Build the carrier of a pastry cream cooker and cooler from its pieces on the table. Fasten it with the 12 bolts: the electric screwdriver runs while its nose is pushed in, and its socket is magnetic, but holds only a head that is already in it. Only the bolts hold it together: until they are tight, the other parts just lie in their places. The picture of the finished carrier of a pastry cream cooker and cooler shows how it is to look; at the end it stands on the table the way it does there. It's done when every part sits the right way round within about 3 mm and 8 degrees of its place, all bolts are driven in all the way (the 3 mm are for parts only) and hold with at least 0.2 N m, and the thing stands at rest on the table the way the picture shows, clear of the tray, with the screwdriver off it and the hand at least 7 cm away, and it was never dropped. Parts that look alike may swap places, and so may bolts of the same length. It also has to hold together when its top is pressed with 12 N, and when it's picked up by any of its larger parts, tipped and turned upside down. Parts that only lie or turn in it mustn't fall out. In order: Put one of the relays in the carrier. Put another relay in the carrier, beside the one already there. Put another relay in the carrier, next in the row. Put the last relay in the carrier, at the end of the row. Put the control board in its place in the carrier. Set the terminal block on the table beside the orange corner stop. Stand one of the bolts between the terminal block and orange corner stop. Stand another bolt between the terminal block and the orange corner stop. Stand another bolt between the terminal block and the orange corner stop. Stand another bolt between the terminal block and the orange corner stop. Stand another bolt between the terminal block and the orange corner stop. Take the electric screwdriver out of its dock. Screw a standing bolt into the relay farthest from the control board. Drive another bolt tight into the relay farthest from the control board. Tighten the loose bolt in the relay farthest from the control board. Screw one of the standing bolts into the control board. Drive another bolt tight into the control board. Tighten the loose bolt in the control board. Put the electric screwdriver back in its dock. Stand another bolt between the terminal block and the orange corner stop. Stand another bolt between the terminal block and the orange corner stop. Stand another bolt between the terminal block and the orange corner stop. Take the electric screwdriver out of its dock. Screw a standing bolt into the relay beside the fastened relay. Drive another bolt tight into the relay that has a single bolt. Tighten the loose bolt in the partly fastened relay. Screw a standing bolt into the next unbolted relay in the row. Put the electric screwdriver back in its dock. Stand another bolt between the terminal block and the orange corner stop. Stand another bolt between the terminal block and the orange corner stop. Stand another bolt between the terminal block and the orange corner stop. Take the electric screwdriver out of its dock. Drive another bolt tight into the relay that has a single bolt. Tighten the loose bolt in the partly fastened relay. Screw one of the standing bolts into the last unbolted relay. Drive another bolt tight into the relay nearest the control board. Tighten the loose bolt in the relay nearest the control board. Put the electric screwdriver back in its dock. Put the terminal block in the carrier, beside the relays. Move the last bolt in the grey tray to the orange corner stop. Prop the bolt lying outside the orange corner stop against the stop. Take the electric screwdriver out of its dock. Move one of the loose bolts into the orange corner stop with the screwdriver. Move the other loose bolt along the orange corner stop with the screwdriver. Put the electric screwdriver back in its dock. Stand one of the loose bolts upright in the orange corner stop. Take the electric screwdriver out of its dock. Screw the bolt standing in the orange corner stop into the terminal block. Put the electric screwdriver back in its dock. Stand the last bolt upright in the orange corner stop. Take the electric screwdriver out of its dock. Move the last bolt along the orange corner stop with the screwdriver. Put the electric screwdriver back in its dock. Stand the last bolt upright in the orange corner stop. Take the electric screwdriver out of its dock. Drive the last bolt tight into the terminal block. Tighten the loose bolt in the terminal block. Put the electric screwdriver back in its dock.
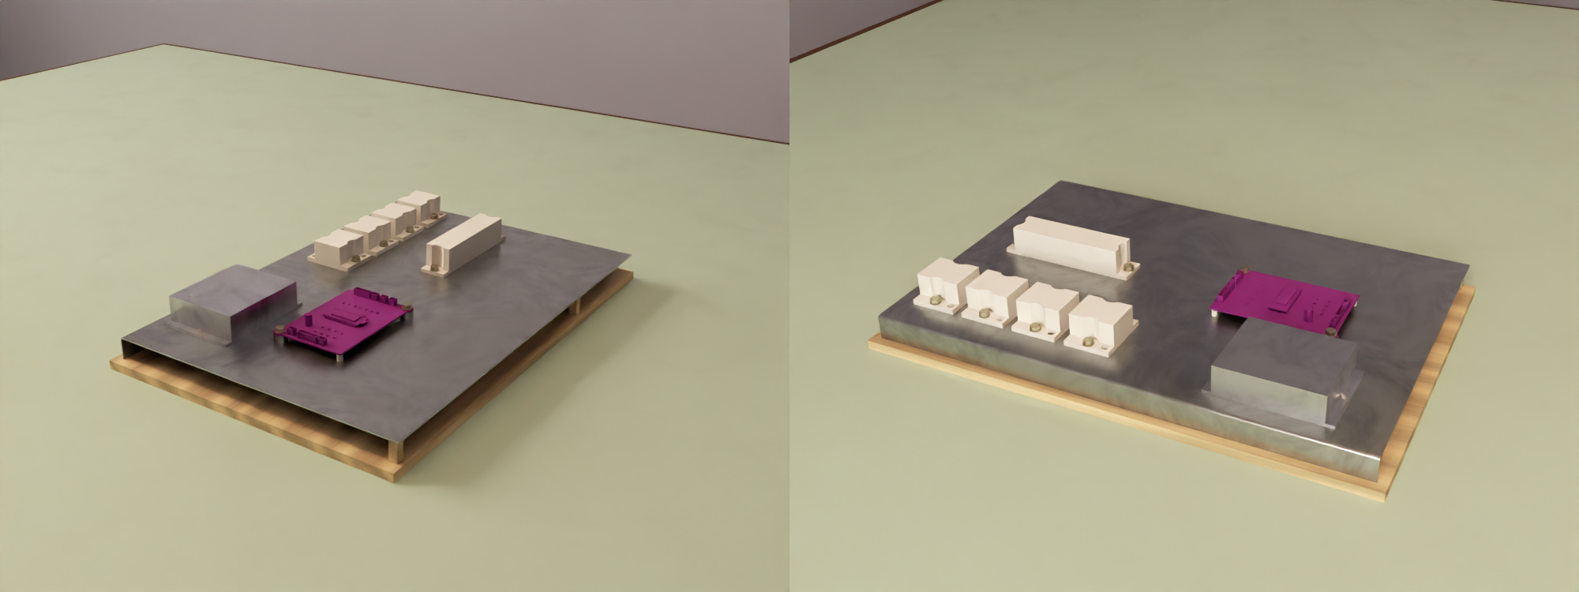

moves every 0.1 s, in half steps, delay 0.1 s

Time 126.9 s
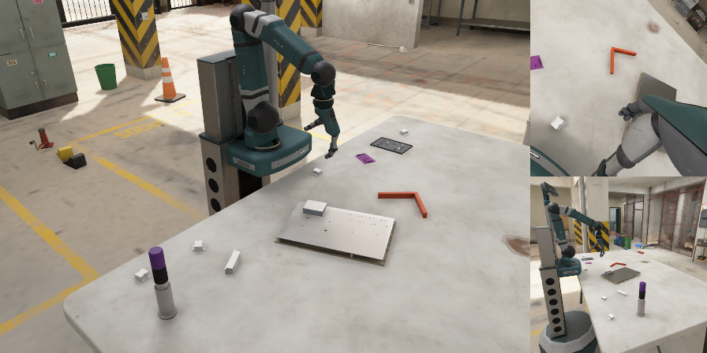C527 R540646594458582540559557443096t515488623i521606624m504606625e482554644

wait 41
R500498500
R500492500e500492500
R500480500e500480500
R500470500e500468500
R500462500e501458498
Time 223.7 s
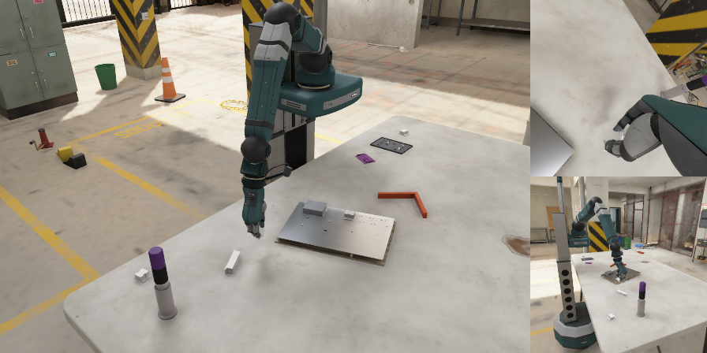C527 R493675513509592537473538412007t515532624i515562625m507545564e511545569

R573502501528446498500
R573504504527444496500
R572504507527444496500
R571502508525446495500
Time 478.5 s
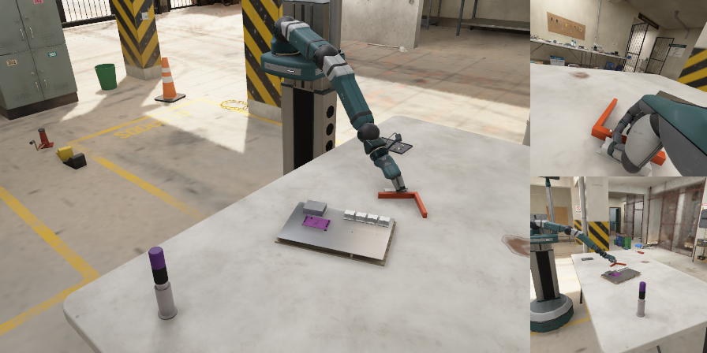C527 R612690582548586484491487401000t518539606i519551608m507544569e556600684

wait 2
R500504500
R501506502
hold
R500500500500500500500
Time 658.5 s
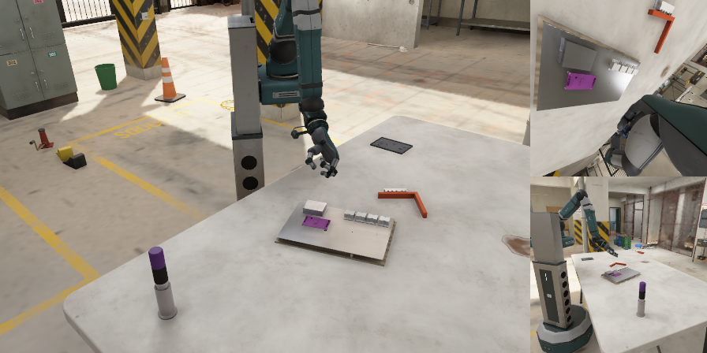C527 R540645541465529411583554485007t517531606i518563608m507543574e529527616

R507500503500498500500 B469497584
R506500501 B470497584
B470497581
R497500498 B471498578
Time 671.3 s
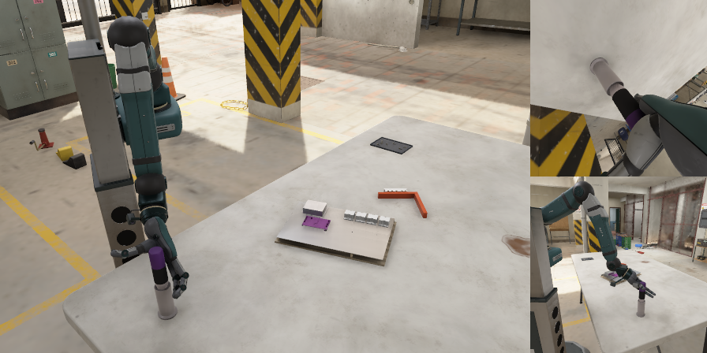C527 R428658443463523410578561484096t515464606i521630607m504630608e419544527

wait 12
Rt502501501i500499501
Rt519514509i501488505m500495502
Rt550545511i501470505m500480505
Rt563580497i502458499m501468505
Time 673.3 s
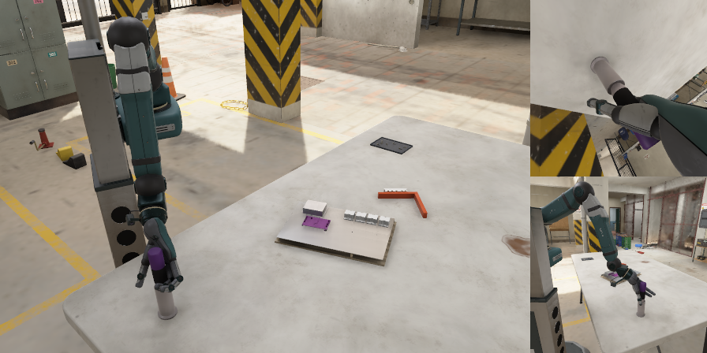C527 R427658442463523410578561484000t580576588i523582606m505590613e419544527

Rt489514494i500498498
Rt484517492i500498499
Rt482517494
R504502502t479518494
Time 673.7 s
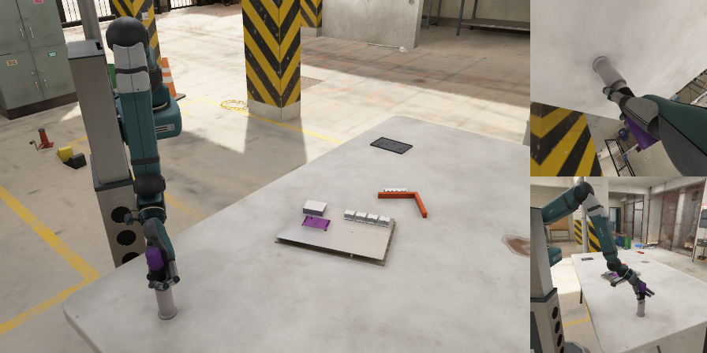C527 R427657442464522410577562485000t579581585i523580604m505585611e419543527

R504504502504502495500t477519493i501500500
R504504500514504498500t476519493
R504506500521504498500t474520492
R505506503522504499500t473520491
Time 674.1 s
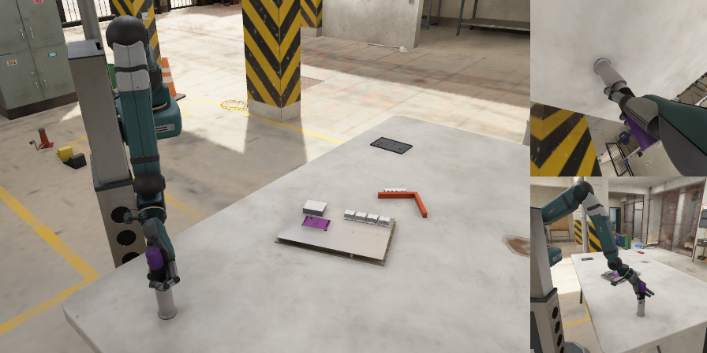C527 R427658442464526410576564488000t577583585i523580604m505585611e419543527

R505506503524504500500t472520490i501500501
R505506503526504501500t472519490
R507504503520504500500t471519489
Rt470519489
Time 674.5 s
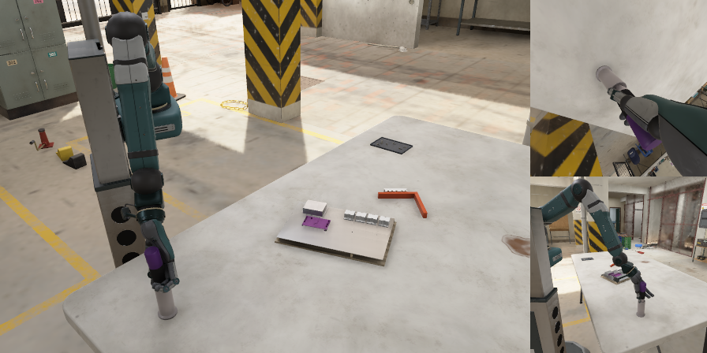C527 R426660442462540417573569500000t571588584i523581605m505585611e418541528

R515500507506504496500t487512494i500499500m500485492
R516502508507504494500t492508496
R519502507509504495500t493507496m500486492
R519504507508502497500m500489490
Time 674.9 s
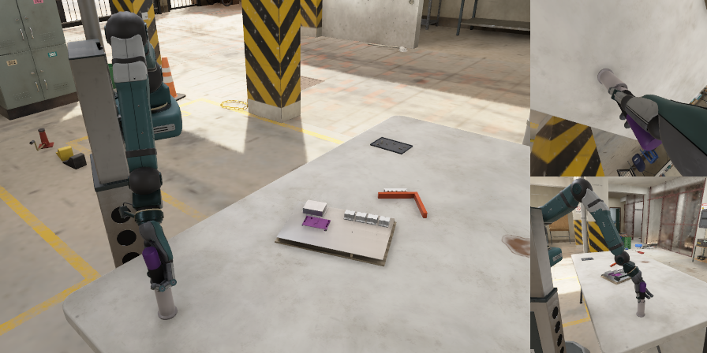C527 R426660442461543419573568501000t572588583i522581605m505571604e418541528

R520504505508502497500m500490490
R520504505508502497500m500491489
R516504503506502496500m500492489
R512504499503504497500m500493489
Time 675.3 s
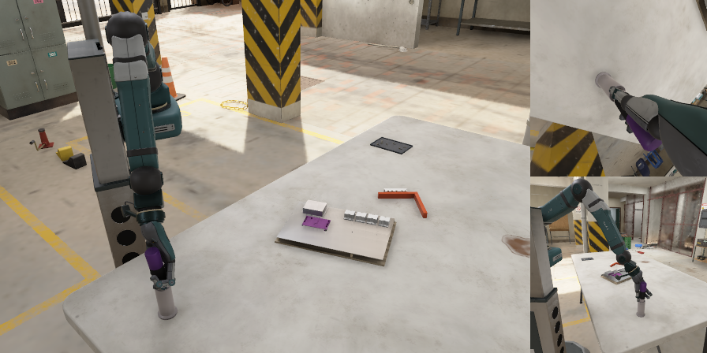C527 R427661443461547421574568504000t572590581i523580605m505561594e419541528

R508504497503504497500m500493488
R507504499m500493488
R505504498501502498500i500494496m500497495
Ri500493495m500500499
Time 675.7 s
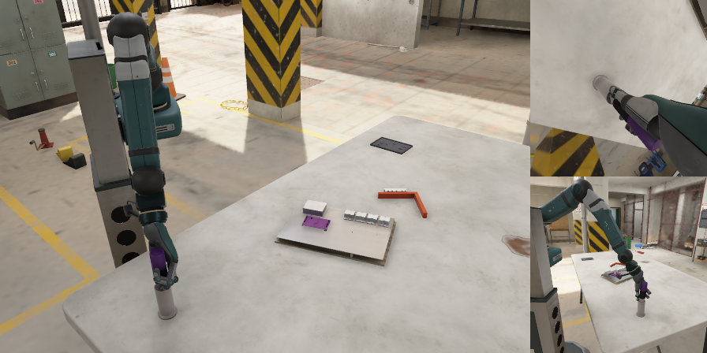C527 R429662443460550423574567506000t572590581i523580605m505551579e419541528

Ri500492495m500500498
Ri500493496
Ri499493495m500499496
Ri499493495m500499495
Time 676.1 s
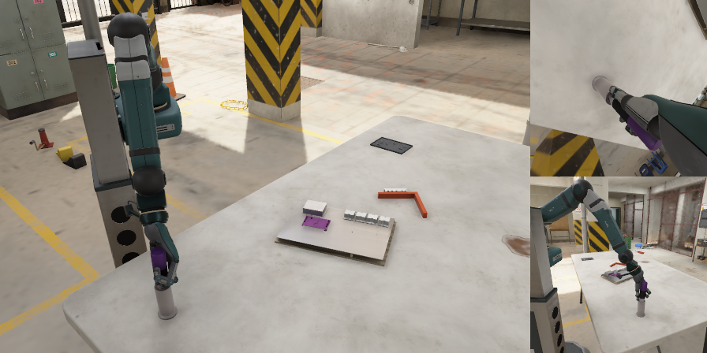C527 R429662443460551424574567506000t572590581i523571599m505551580e419542528

Ri500493495
Ri500495496m500499495
Ri500496496m500499495
Ri500496496m500499495
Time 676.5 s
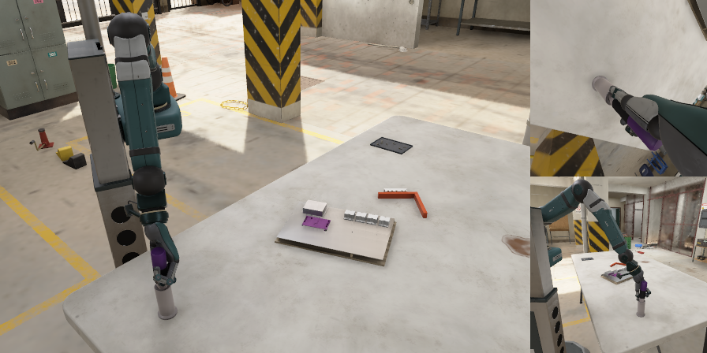C527 R429662443460551424574567506000t572590580i522564594m505550579e419542528

Ri500496496m500499495
Ri500496496m500499495
R498498499i500496496m500499495
R497492501i500496496m500499495
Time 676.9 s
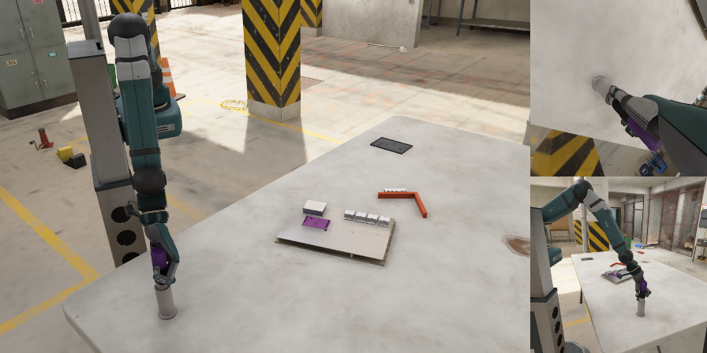C527 R429662443460551424574567506000t572590580i522561591m505549578e419541528

R497486503i500496496
R497478501i500496496m500499495
R499474502m500499495
R500470500i500496496
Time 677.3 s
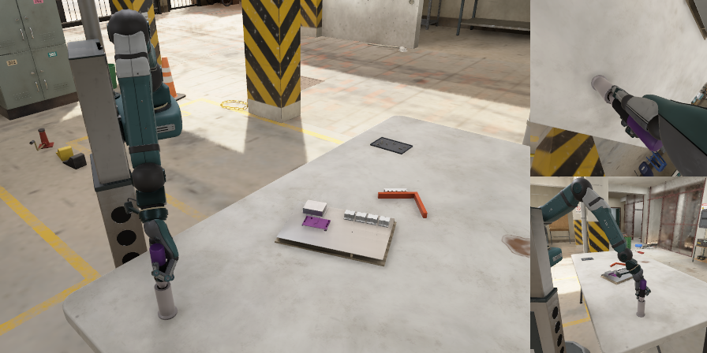C527 R429659443460550423575566505000t571592579i522559590m505547577e419538530

R500464500m500499495
R502456501
R502452501i500496496m500499494
R502450501
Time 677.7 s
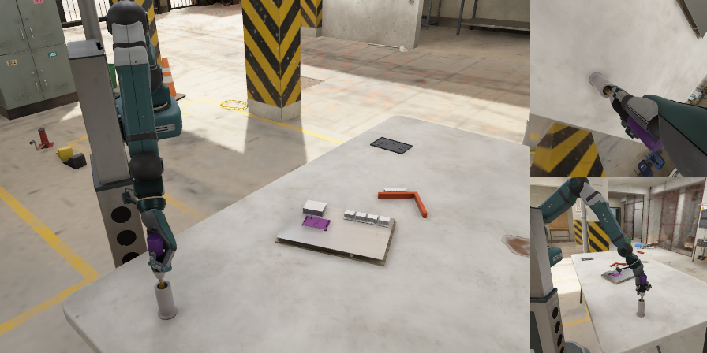C527 R429652443460550423575566505000t570593579i522558590m505546576e418534533

R502450501
R500452500i501497496
R500456500m500500494
R500460500i501497496
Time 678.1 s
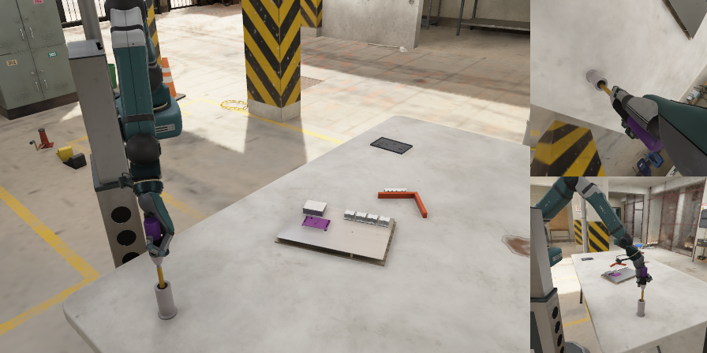C527 R429640443460550423575566504000t569594579i521557589m505545576e417527539

R502472501
hold
Ri501497496
R500500500
